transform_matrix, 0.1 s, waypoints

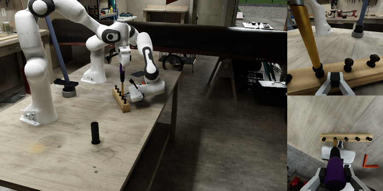R 449 -48 1038, 0 -2 -100, -58 82 -1, 34. L 450 -15 829, -89 -42 -19, -43 90 0, 0. Camera 1007 -1458 1511, -26 88 -40, 96 29 2
right matrix: -0.816 -0.578 -0.004 0.449 -0.578 0.816 -0.018 -0.048 0.014 -0.013 -1.000 1.038; gripper: 0.034
left matrix: -0.173 -0.428 -0.887 0.450 -0.079 0.904 -0.421 -0.015 0.982 -0.003 -0.191 0.829; gripper: 0.000

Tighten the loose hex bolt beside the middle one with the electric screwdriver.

right matrix: -0.816 -0.578 0.003 0.449 -0.578 0.816 -0.018 -0.048 0.008 -0.017 -1.000 1.034; gripper: 0.025
left matrix: -0.180 -0.430 -0.885 0.449 -0.088 0.903 -0.421 -0.014 0.980 0.002 -0.200 0.828
